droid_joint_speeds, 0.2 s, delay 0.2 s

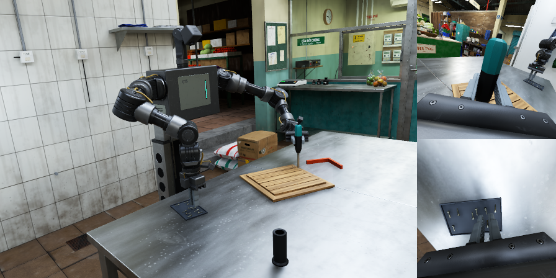R joints 89 46 -119 97 -61 -4 -124, 496 -369 42, 0 0 -100, 99 -11 0, 10. L joints 55 54 -97 91 27 22 -112, 606 219 167, 57 -82 0, -82 -57 0, 32. Torso joints 735. Base. Camera 1369 -1083 588, -71 66 -25, 69 72 -7

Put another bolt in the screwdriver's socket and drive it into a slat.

[-0.12, -0.03, 0.00, -0.10, 0.09, -0.04, 0.03, 0.91, -0.01, -0.01, 0.02, -0.02, -0.01, 0.01, 0.00, 1.00, -0.001, 0.000, 0.000, 0.00]
